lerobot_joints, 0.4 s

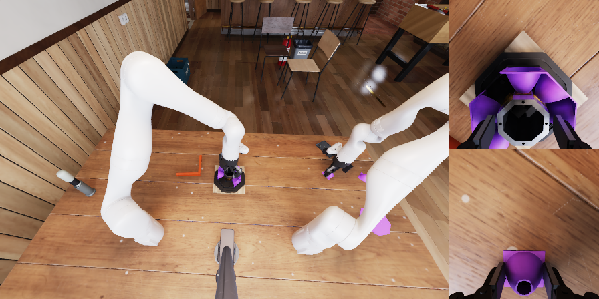R joints -41 40 -12 112 17 29 51, 409 -554 24, 0 0 -100, 55 -83 0, 45. L joints 36 35 -18 105 15 42 -18, 351 -1 92, 0 0 -100, -71 -71 0, 68. Camera -85 4 819, 62 3 -79, 5 -100 0
{"right_j1.pos": -41.1, "right_j2.pos": 40.5, "right_j3.pos": -12.0, "right_j4.pos": 112.3, "right_j5.pos": 16.6, "right_j6.pos": 28.9, "right_j7.pos": 51.1, "right_grip.pos": 53, "left_j1.pos": 36.2, "left_j2.pos": 35.2, "left_j3.pos": -18.0, "left_j4.pos": 104.7, "left_j5.pos": 15.3, "left_j6.pos": 42.2, "left_j7.pos": -17.7, "left_grip.pos": 79}

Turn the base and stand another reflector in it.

{"right_j1.pos": -41.1, "right_j2.pos": 40.8, "right_j3.pos": -11.9, "right_j4.pos": 112.4, "right_j5.pos": 16.7, "right_j6.pos": 28.6, "right_j7.pos": 51.1, "right_grip.pos": 47, "left_j1.pos": 36.1, "left_j2.pos": 35.2, "left_j3.pos": -18.1, "left_j4.pos": 104.6, "left_j5.pos": 15.3, "left_j6.pos": 42.4, "left_j7.pos": -17.4, "left_grip.pos": 57}
